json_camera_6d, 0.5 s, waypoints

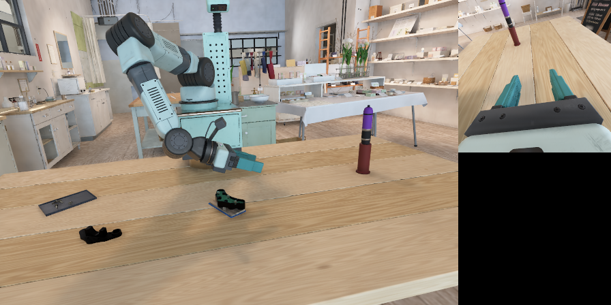R 72 30 783, 93 24 27, 20 28 -94, 60. Camera 392, -6 -95 -29
{"arm": {"position": [0.072, 0.030, 0.783], "rotation": [0.295, -0.932, -0.211, 0.200, 0.276, -0.940], "gripper": 0.060}}

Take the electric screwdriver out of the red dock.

{"arm": {"position": [0.224, -0.072, 0.836], "rotation": [0.623, -0.778, 0.081, 0.415, 0.241, -0.877], "gripper": 0.060}}
